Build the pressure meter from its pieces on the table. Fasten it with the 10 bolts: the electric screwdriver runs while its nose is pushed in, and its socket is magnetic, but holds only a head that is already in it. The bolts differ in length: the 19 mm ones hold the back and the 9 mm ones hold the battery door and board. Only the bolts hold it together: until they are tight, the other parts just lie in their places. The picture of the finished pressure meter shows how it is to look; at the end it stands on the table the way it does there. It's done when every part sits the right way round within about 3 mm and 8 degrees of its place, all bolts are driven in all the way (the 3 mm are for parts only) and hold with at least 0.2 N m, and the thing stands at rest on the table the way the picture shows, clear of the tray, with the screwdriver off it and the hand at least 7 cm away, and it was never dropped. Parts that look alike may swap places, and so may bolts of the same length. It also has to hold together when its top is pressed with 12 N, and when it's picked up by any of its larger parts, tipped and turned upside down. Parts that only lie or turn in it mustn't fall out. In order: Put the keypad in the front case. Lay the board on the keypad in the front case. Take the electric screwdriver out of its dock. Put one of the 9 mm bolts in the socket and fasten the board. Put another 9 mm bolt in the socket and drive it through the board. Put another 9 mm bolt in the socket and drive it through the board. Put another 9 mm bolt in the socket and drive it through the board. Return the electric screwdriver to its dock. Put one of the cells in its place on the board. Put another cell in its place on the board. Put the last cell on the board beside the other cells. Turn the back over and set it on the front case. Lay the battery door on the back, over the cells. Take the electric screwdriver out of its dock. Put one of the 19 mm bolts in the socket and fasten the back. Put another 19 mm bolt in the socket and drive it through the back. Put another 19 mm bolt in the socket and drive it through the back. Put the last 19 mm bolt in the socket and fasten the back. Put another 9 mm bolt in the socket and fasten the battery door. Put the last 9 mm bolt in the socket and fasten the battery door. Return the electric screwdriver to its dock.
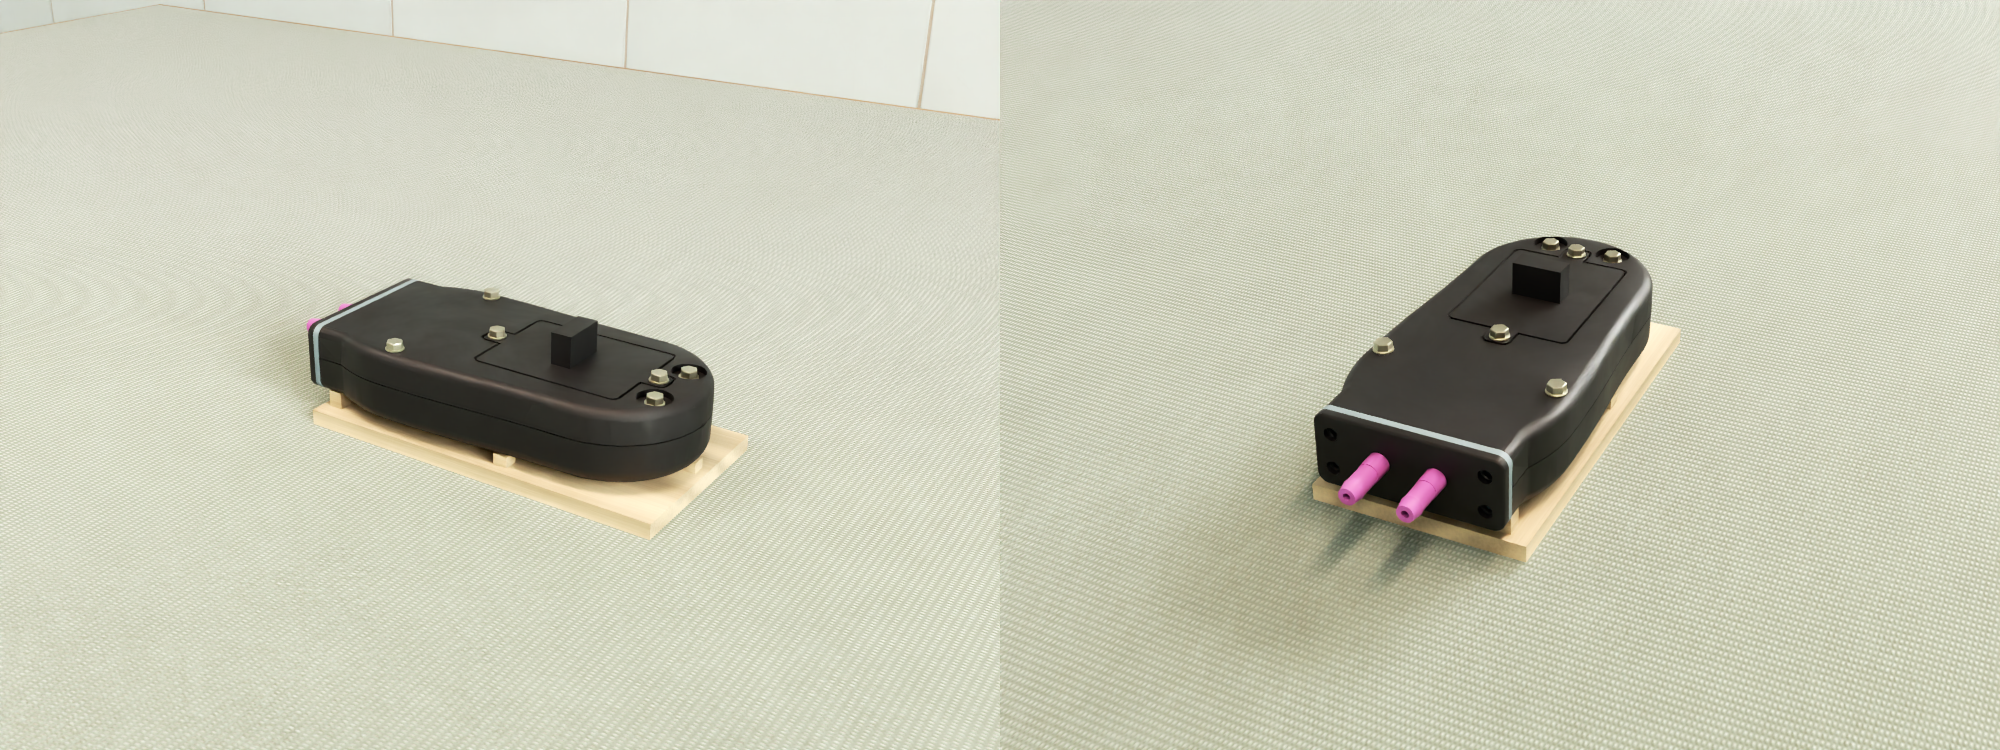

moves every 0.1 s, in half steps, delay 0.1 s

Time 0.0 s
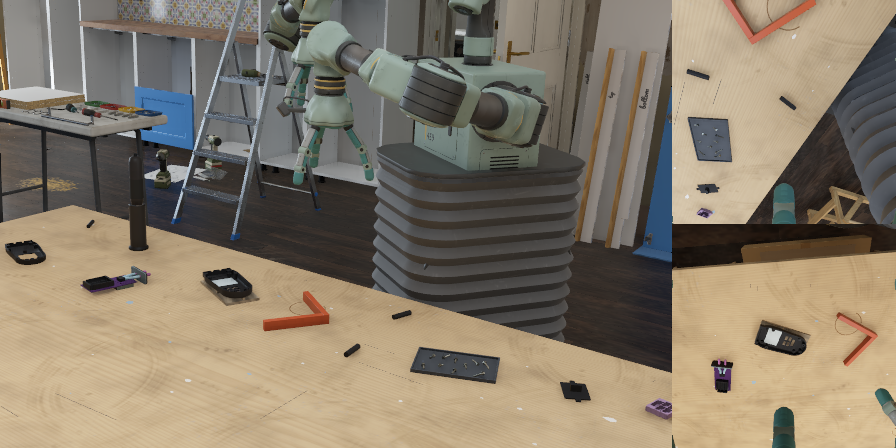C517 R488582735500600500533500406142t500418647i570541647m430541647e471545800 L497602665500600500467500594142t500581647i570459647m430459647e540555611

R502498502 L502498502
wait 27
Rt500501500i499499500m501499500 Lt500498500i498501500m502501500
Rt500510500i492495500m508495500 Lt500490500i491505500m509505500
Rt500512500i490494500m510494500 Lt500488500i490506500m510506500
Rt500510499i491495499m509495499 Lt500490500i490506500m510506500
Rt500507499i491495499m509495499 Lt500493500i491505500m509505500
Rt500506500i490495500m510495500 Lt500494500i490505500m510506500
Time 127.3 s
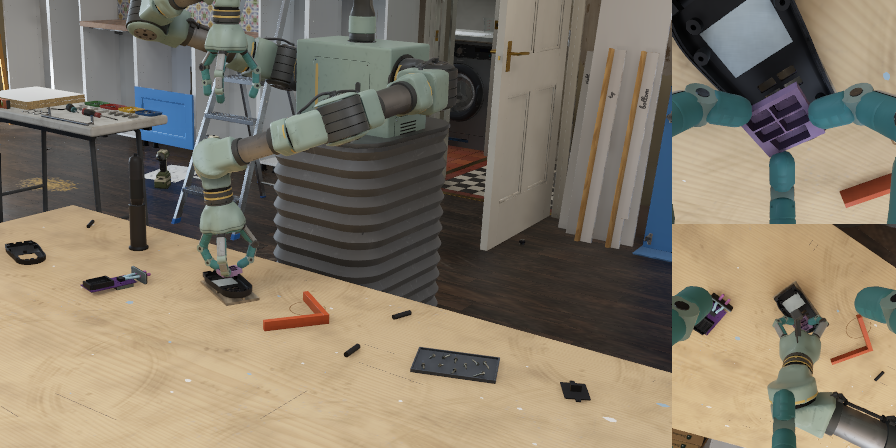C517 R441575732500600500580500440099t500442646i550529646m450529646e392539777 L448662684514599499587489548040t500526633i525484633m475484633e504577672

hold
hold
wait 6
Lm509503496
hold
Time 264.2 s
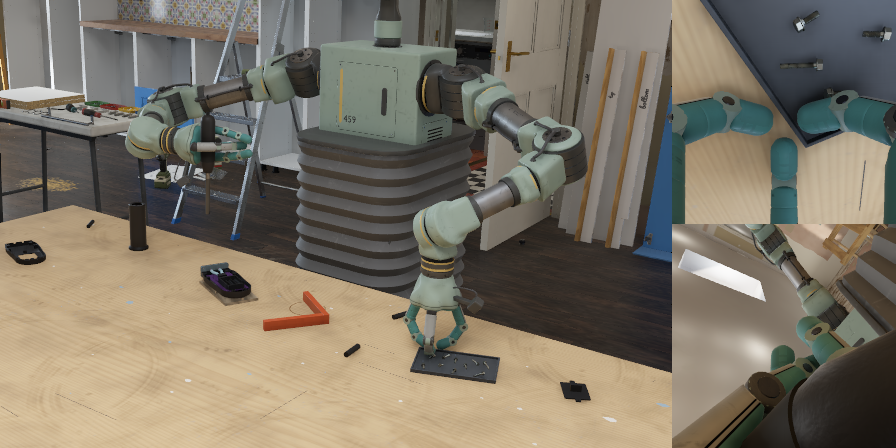C517 R450602715593499464536500593025t500527635i513512655m484508655e397597807 L548674621500600499474499403018t500517632i514492632m485492632e606588651

Rm501495499
hold
Rm501495499
hold
Rm501496499
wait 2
Rm501495499
L500498502
hold
Rm500496500 L500500502
Ri500497500 L500502502
Rm499496500
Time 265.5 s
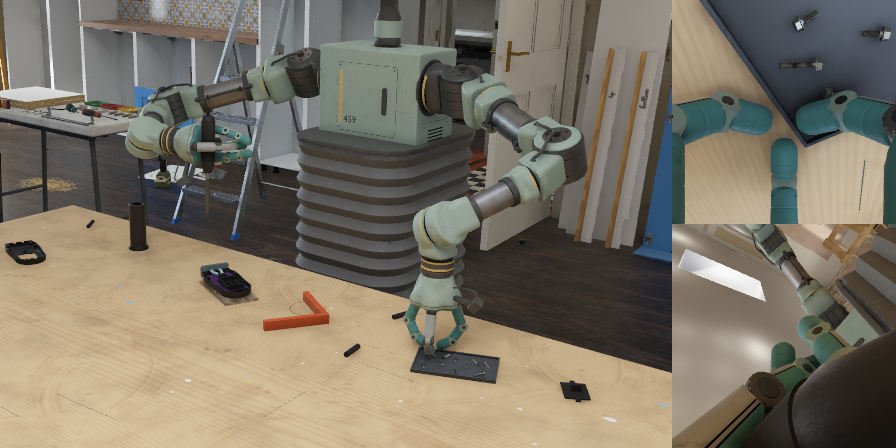C517 R450602715593499464536500593024t500527635i513513655m486507655e397597807 L548675621500600499474499403018t500517632i514492632m485492632e606588651

Ri499496500m498497500
Rm498497500 L502502502
Lt500500501
Ri497495499m499496500 L500502502
L500498502
hold
Lt500501502
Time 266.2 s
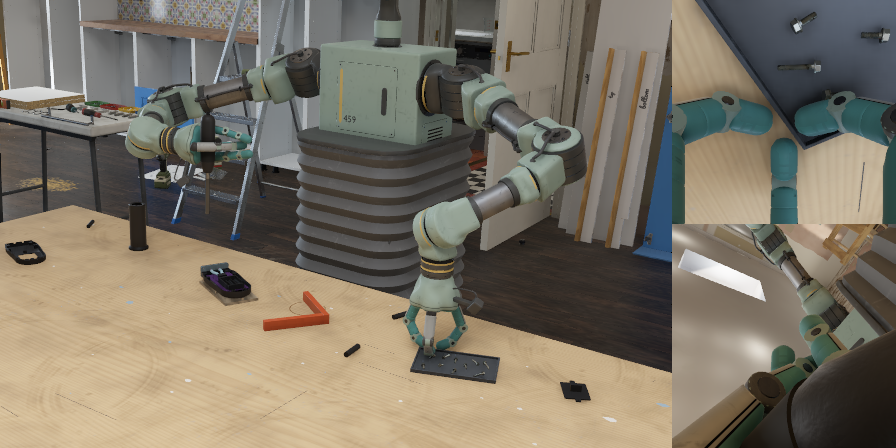C517 R450602715593499464536500593026t500527635i513513656m484509656e397597807 L547675621500600499474499403017t500516632i514492632m485492632e605588651

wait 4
Rm501494499
Ri499495499
hold
Rm502494499 Lt500502501
hold
Lt500502502
hold
Rm501495499
Ri501496499
hold
Rm501495499
Lt500502502
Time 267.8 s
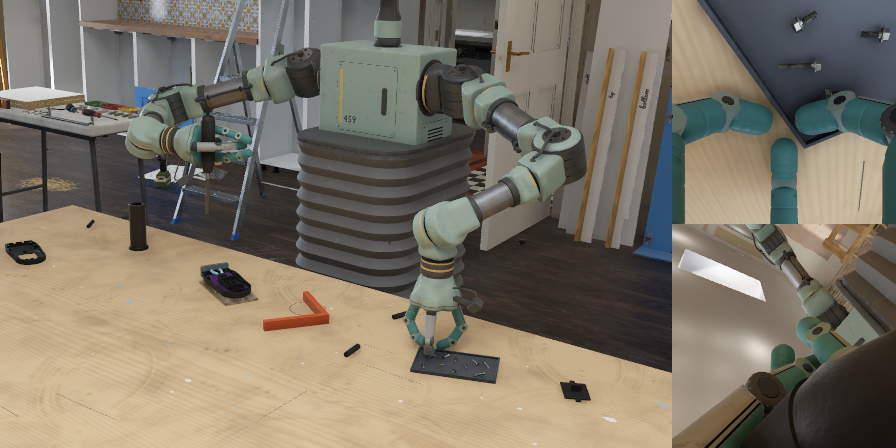C517 R450602715593499464536500593024t500527635i512512654m485508655e397597807 L547675621500600499474499403017t500517633i514492632m485492632e605588651

Ri502497501m501495499
hold
Rm500495499
Ri499496500
Ri498495499
Lt500503502
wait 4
Rm499496500
Ri500497500
Rm499496500
Rm499496500
hold
hold
Rm500495499
hold
Rm501495499
Ri498496499
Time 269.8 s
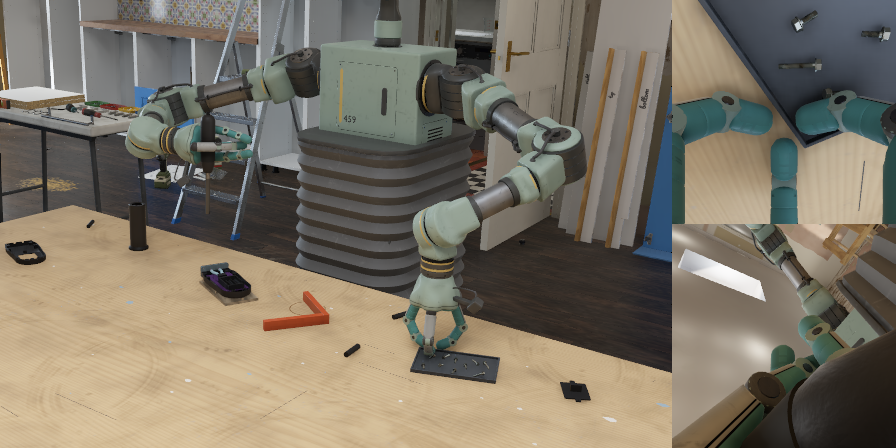C517 R450602715593499464536500593025t500527635i513513656m486507655e397597807 L547675621500600499474499403017t500517633i514492632m485492632e605588651

Rm501495499
hold
Ri500496500
hold
hold
hold
hold
Ri500495499
hold
Ri499495499m499496500
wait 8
Rm501495499
hold
Ri500497500
hold
Ri501497500
hold
Rt501509492
Rt501509492 Lt500501501
Lt500499500i499501500m501501500
Ri500496500 Lt500497499i496502498m504502498
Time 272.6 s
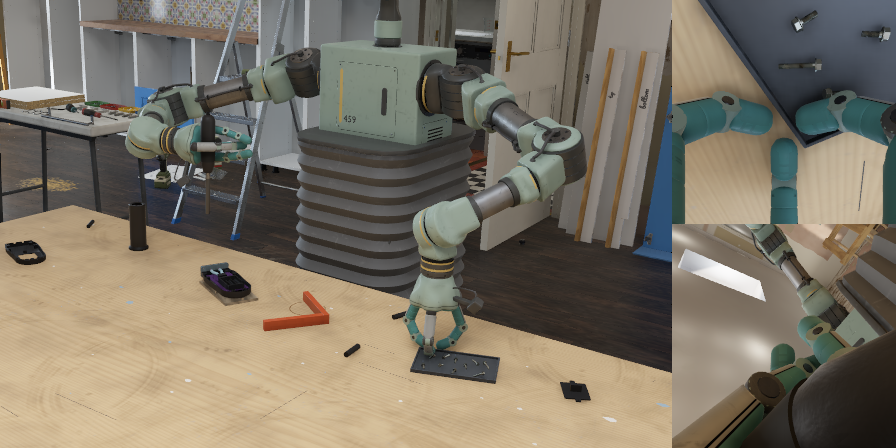C517 R450602715593499464536500593025t500527635i513512655m485508655e397597807 L547675621500600499474499403017t500517632i514492632m486492632e605588651

Lt500495497i494504496m506504496
L501500504i494503497m506503497
Lt500497499i496502498m504502498
Lt500498500i497501499m503501499
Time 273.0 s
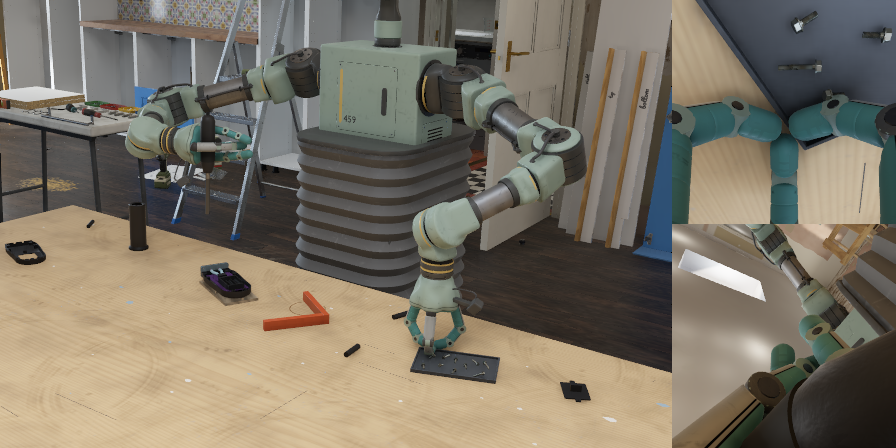C517 R450602715593499464536500593026t500527635i514513656m485508655e397597807 L547675621500600499474499403004t500512630i508495629m492495629e605588651

Lt500499501i500500501m500500501
Rm499496500 Li500500501m500500501
Ri498495499
Lt500498500i499501500m501501500
hold
L500498502i499501500
Lm501501500
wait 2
Rt501509493 Lm501501499
Rt501509493 L500492502
Rt501509492i500496500 L500498502
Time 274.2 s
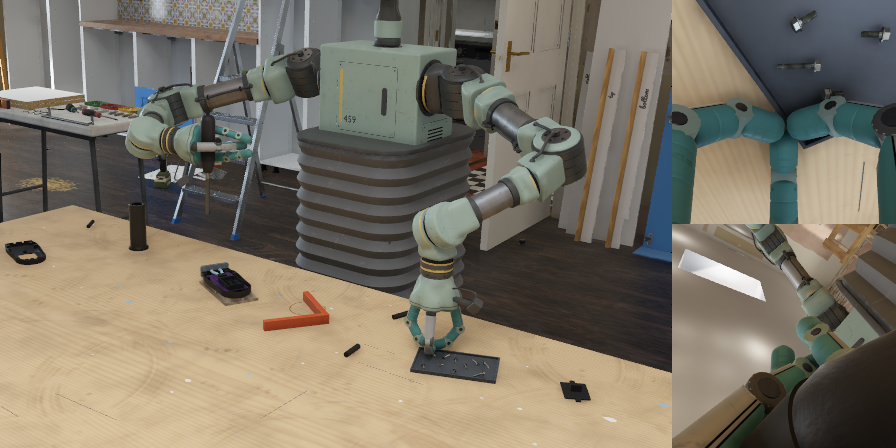C517 R450602715593499464536500593024t500524638i512512655m483509656e397597807 L547675621500600499474499403003t500511631i507495630m493496630e605588651

Lt500499500
Rt501510491 Lt500502501i501500502m497499502
Rt501509492i500496500m502495499 L502500502498500500500i498501502
Rt501510492i499495499
Rt501509492m502494499 L502494502i496502501m499499501
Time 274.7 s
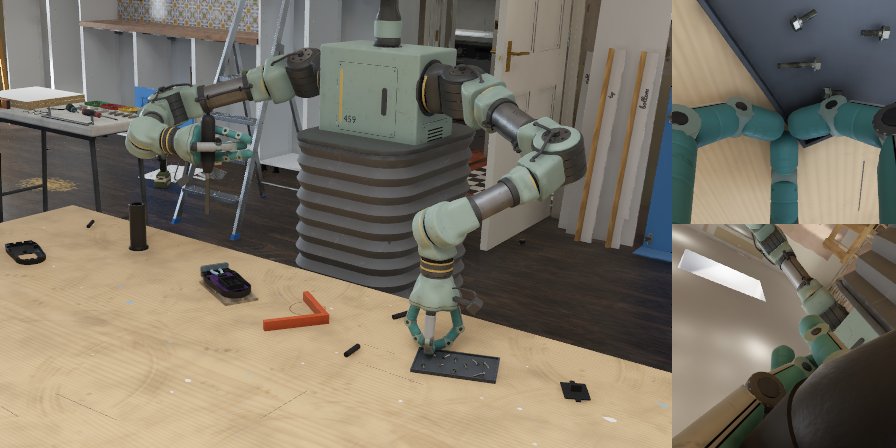C517 R450602715593499464536500593027t500526636i515513656m484509656e397597807 L547675621500600499474499403005t500512632i507496632m490495632e605588651

Lt500500501i499501499m501500499
Rt501510491 Lt500498499i497502497m504502498
Rt501509492m502494498 L500494500t500496498i496503496m506503497
Li497502497m504502498
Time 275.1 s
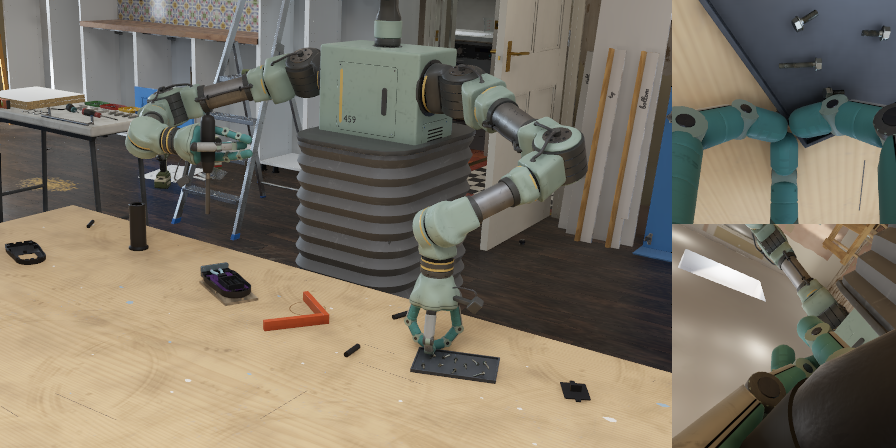C517 R450602715593499464536500593025t500527635i513512655m485508656e397597807 L548675621500600499474499403002t500511631i505496632m492496631e606588652

Rt501509493
Rm500495499 Lt500497499i496503497m504502498
Rt501509492 Li496504496
Rt501510491 Lt500496498i495504496m505503497
Rt501510491m498496500
Rt501509492
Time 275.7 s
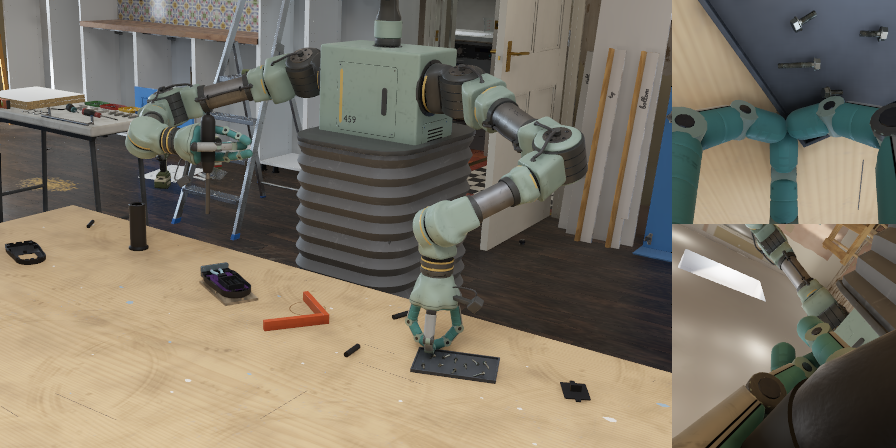C517 R450602715593499464536500593025t500527635i513512655m485508655e397597807 L547674621500600499474499403001t500511632i505496632m493496631e606588651

Rt501510492
Rt501509492
Rt501510491
Rt501510491m500495500
Rt501509492
Rt501509493m499495500
Rt501509493
Rt501510491i500497500m499495499
Rt501510491
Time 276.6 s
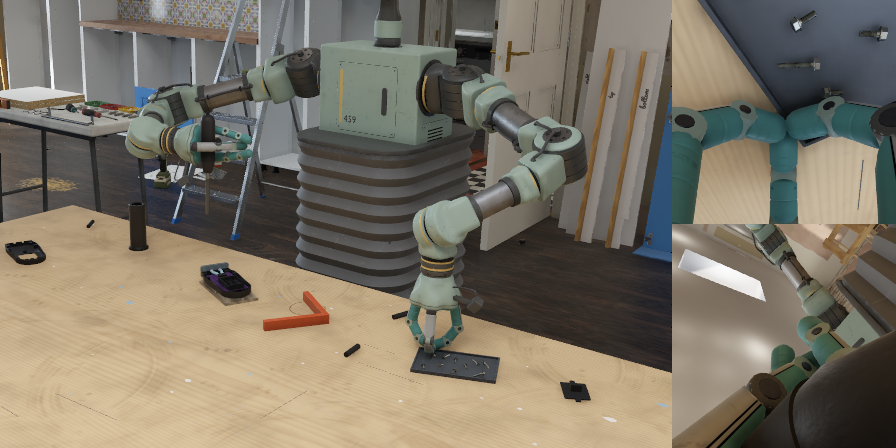C517 R450602715593499464536500593024t500524638i513513655m484509656e397597807 L547674621500600499474499403001t500511632i505496632m493496631e606588651

Rt501510491m500495499
Rt501510491m501495499
Rt501509492i499495499
Rt501510492
Rt501509493
Rt501509492
Rt501510491
Rt501510491
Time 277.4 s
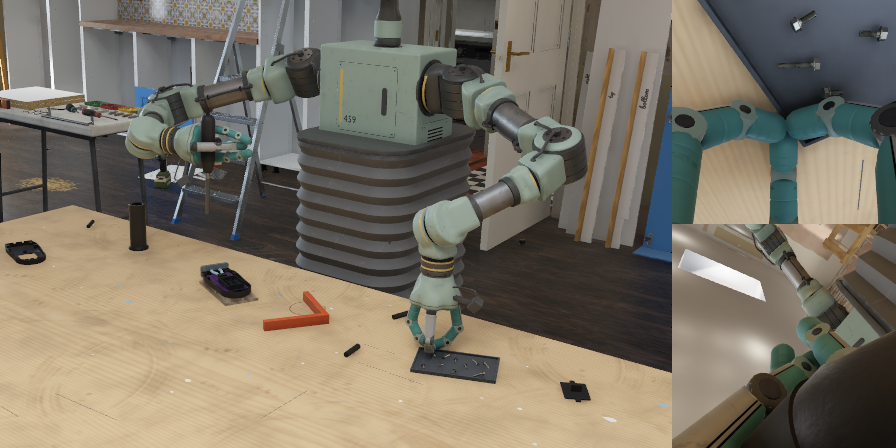C517 R450602715593499464536500593023t500525637i512512655m485508655e397597807 L547674621500600499474499403001t500511632i505496632m493496631e606588651

Rt501510492
Rt501509492
Rt501510491
Rt501510491m500496500
Rt501510492i501496500
Rt501509493
Rt501510491
Rt501510491i501496500m500495500
Rt501510491
Rt501510491i500496500m499495500
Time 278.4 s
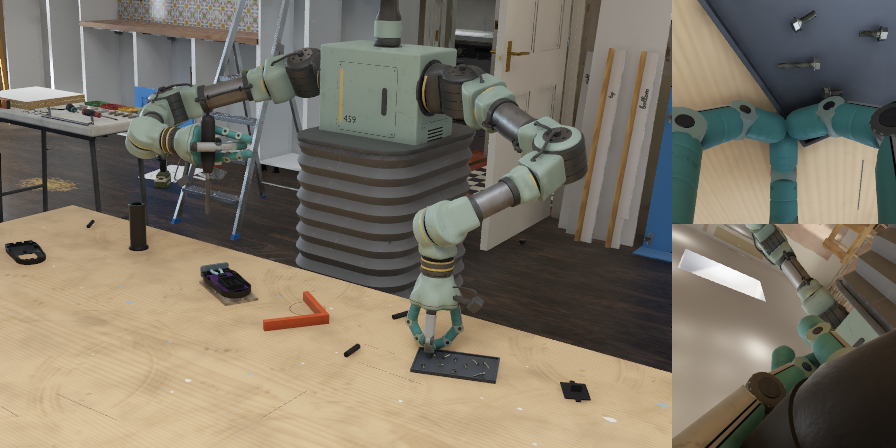C517 R450602715593499464536500593028t500527635i514513656m482510657e397597807 L547674621500600499474499403001t500511632i505496632m493496631e606588651

Rt501509492m503493499 L500504502t500498499i497502498m503502498
Rt501510492 Lt500500501i499500500m501500500
Rt501509492 Lt500502500i501499500m499499500
Rt501509492m504492498 Lt500503500i503499500m497499500
Rt501510491m503493498 L502502502t500503500
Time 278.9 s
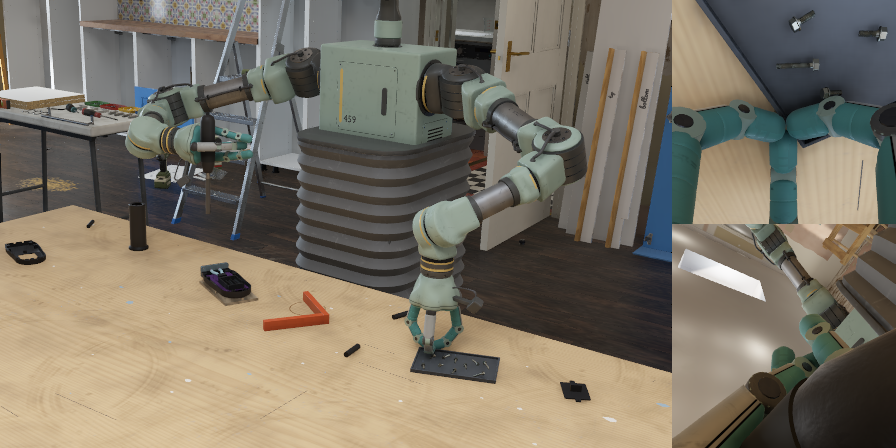C517 R450602715593499464536500593028t500527635i514513656m483509656e397597807 L547675621500600499474499403004t500512631i506495632m491495632e605588651

Rt501509492m503493498 Li502499500
Rt501509492m503493498 L502500502t500502501
Rt501509493m501494498 Lt500502501
Rt501509493 L502502502
Rt501509492m500494498 Lt500503502
Rt501511490i498496499
Rt501511491m499494498
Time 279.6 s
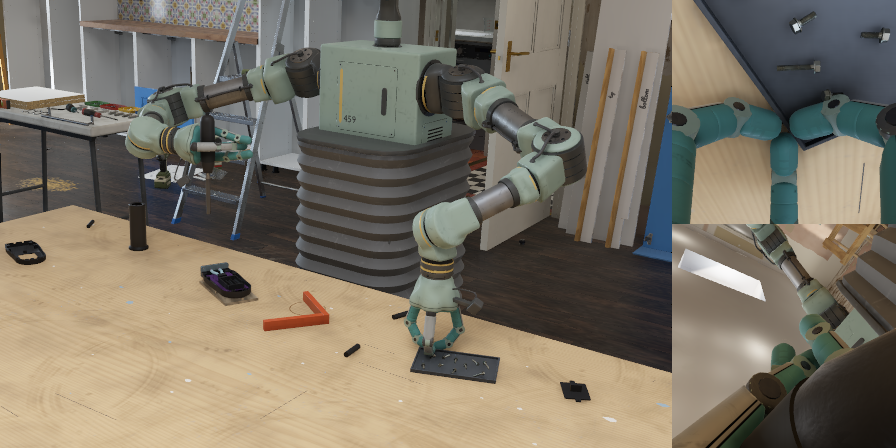C517 R450602715593499464536500593025t500526636i514513656m485508656e397597807 L547675621500600499474498403007t500513631i508494633m490494632e605588651

Rt501510491i498496499m499495498
Rt501510492i498496499 Lt500503503
Rt501511491m497496498
Rt501510492m497496498
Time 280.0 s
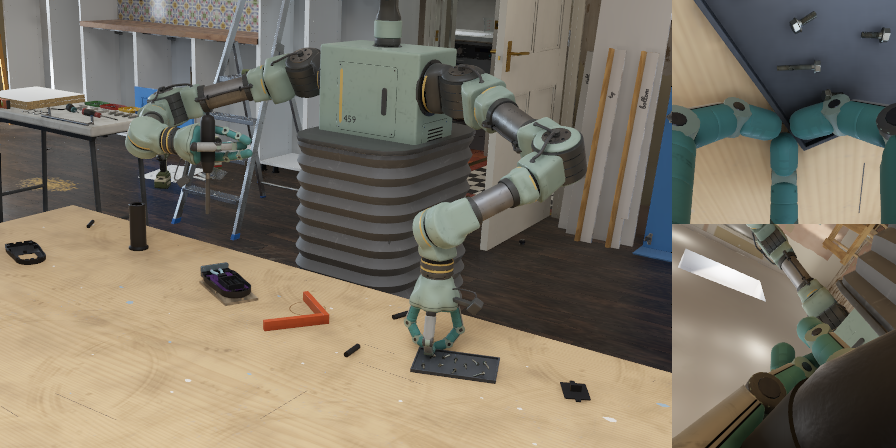C517 R450602715593499464536500593021t500524638i511512655m486507654e397597807 L547675621500600498474498403007t500513631i508494633m490494632e605588651

Rt501510491i500496500m498496498 Lt500504504
Rt501510491i501496500m497496499 L498500509
Rt501510491m497497500 L494500520
Rt501510492m495499501 L488502531t500504504
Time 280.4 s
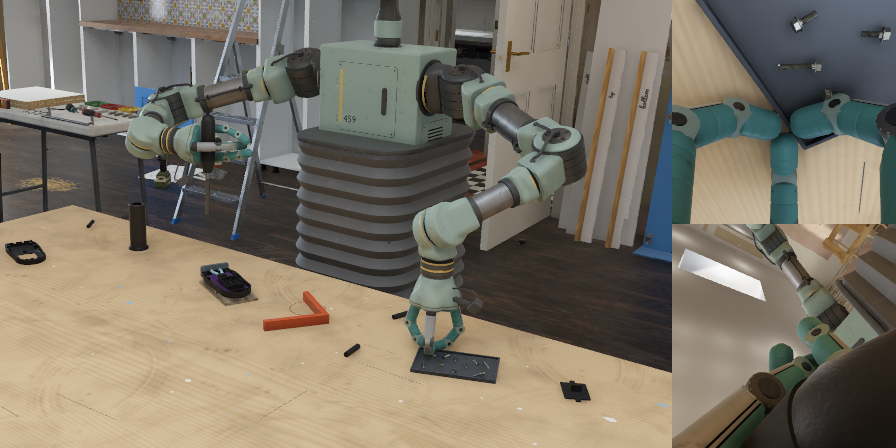C517 R450602715593499464536500593023t500526635i512512655m486505653e397597807 L547675622500600498474498403008t500514632i508494633m490494632e606588652

Rt501509492m498498501 L483504540
Rt501510492i501496500m497499501 L481504547
Rt501510491 L480506553
Rt501509492m500498500 L479508559t500496500
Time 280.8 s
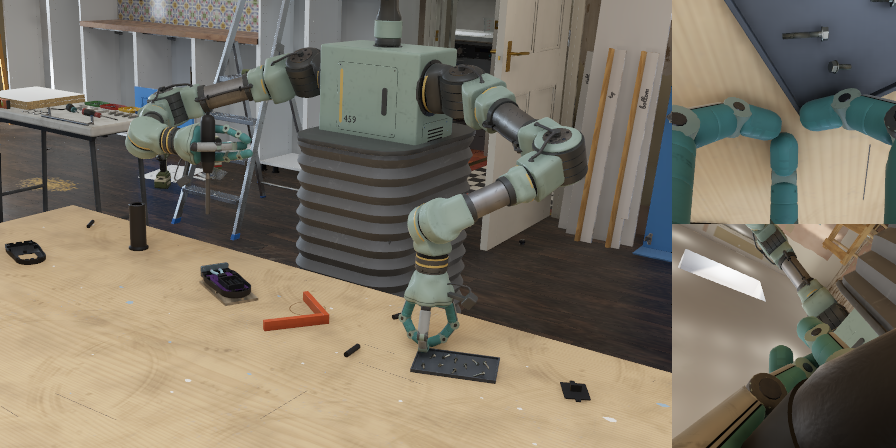C517 R450602715593500464536500593024t500525637i513513655m484507654e397597807 L545674625499600497475497403013t500523635i508494633m490494632e606588652

Rt501510491 L474510566t500492499
Rt501509492m501497501 L473512569t500489498
Rt501509492 L471512569t500488497
Rt501509492m502496500 L475510562t500491498
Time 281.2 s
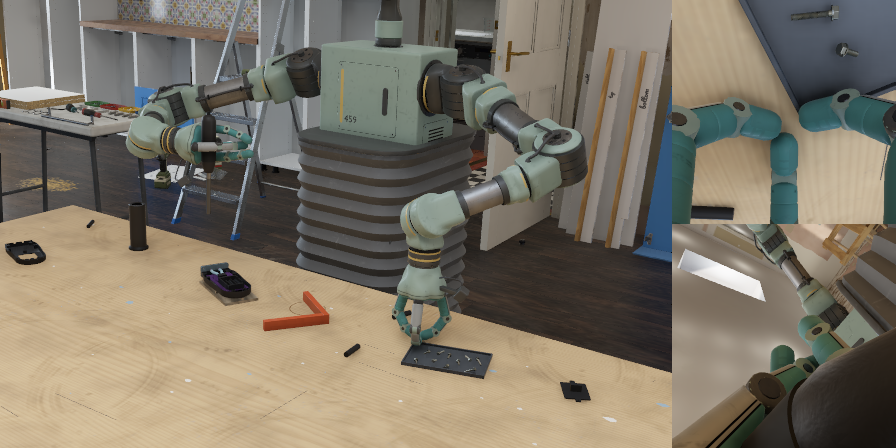C517 R450602715593500464536500593026t500527635i513513656m484508655e397597807 L541674633499600497475497403010t500517633i508494633m490494632e605589651

Rt501509493m501496500 L477510562t500492498
Rt501508493 L481508557t500493498
Rt501510491 L482506554
Rt501510491 L483506550
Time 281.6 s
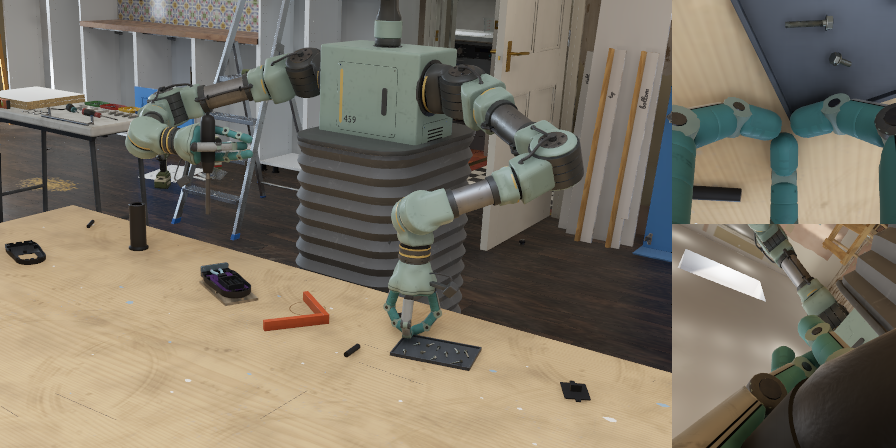C517 R450602715593500464536500593027t500526636i513512656m482510656e397597807 L538674639499600497475497403007t500513632i508494633m490494632e604590651

Rt501509492i499495499m502495499 L485506546t500496499
Rt501509492m503494499 L487506537t500497499
Rt501509492m502495499
Rt501509493m504494498 L496504521t500498500
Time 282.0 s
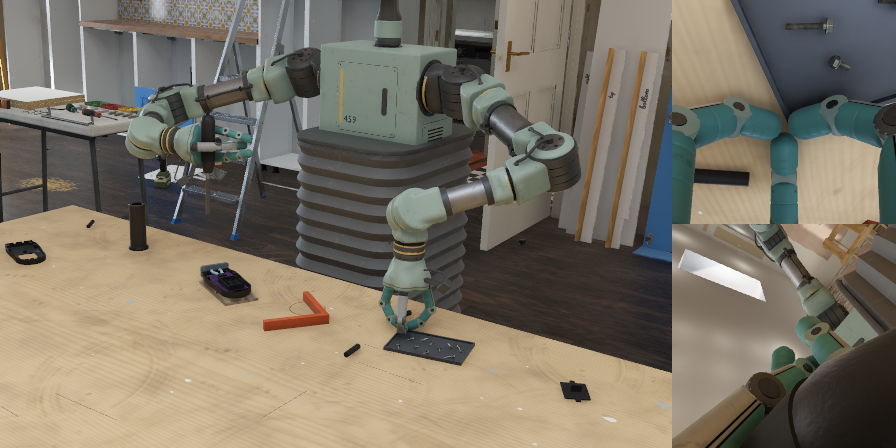C517 R450602715593500464536500593027t500527635i512511655m482510656e397597807 L536675644499600498475498403006t500512631i508494633m490494632e602591651

Rt501509493
Rt501510491i500497500
Rt501510491m502494499 Lt500498501
Rt501510491i500497500
Rt501510492 Lt500500501i501499500m499499500
Rt501509492m501495499 Lt500503501i506497500m496498500
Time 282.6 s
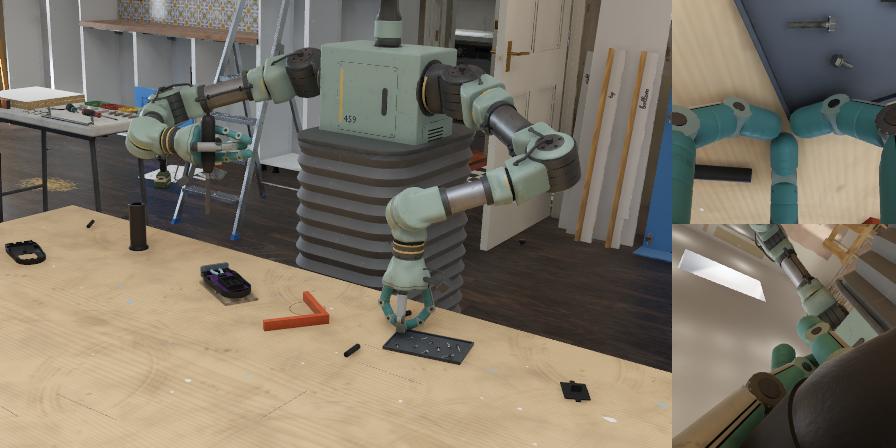C517 R450602715593500464536500593024t500526635i513512655m485508655e397597807 L536674644499600498475498403007t500513632i508494633m490494632e603591651

Rt501510491 Lt500504501
Rt501510491 Lt500504501m497498501
Rt501509492 Lt500503502
Rt501508493m500495500 L497496507t500503503i501500500
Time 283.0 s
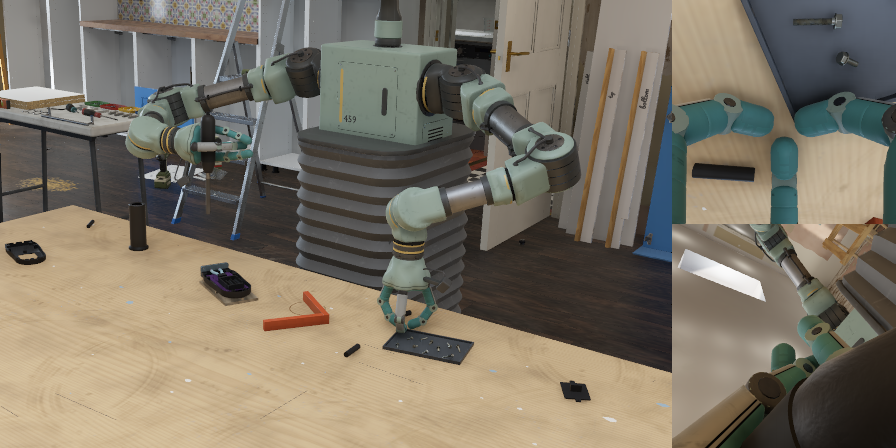C517 R450602715593500464536500593025t500527635i513512655m486508655e397597807 L537675645500600498475498403017t500517631i514491632m486492632e602591651

Rt501509493 L497484507t500505503i503499500m497499500
Rt501508493 L497470507t500507503i503499500m497498500
Rt501510491 L495454505
Rt501510491m504492498 L497448505t500513501i508496500m492495500
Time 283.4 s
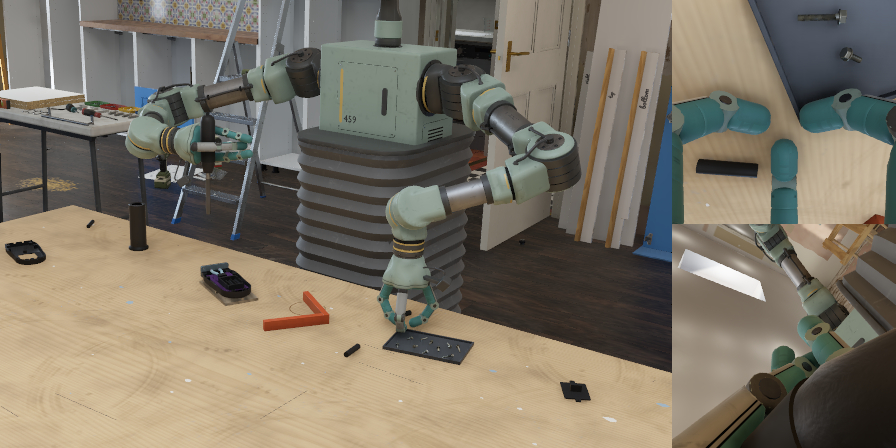C517 R450602715593499464536500593026t500526636i513512655m482510656e397597807 L536673646500600499474499403024t500523634i516490633m484491632e603590651

Rt501510492 L501450504t500506499
Rt501509492 L503462504t500502499
Rt501510491m501494498 Li503498500
Rt501510491m500495499
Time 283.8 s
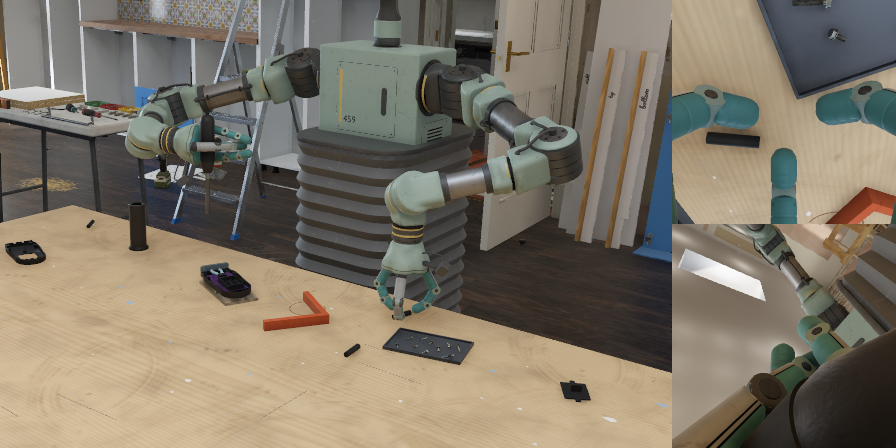C517 R450602715593499464536500593024t500526636i513512655m485508655e397597807 L536666646500600499474499403039t500529633i523487633m477486632e604587651

Rt501509492i499496499
Rt501509493m500495499
Rt501509492m500495499
Rt501509492i499497500
Rt501510491m501495499
Rt501509492
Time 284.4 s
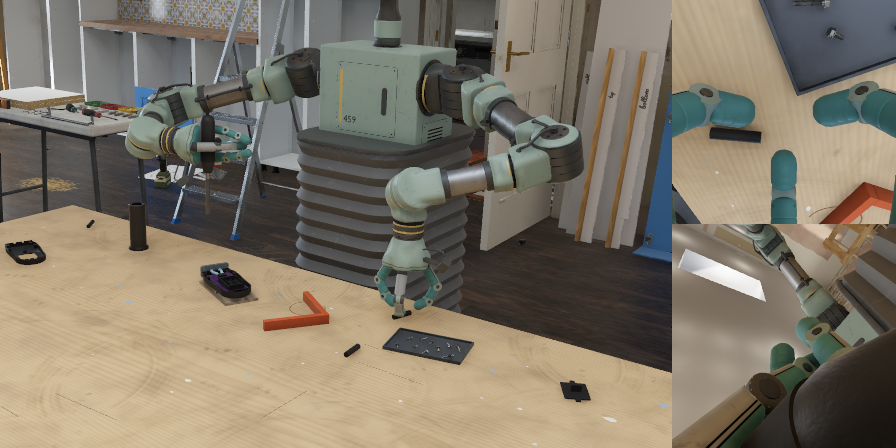C517 R450602715593499464536500593024t500527635i512513655m486507655e397597807 L536665646500600499474499403040t500528633i524486633m476486632e604586651

Rt501509492i500496500
Rt501509493
Rt501509493
Rt501510491m500496500
Rt501510491
Rt501510491i499495499m499496500
Rt501510491m499497500
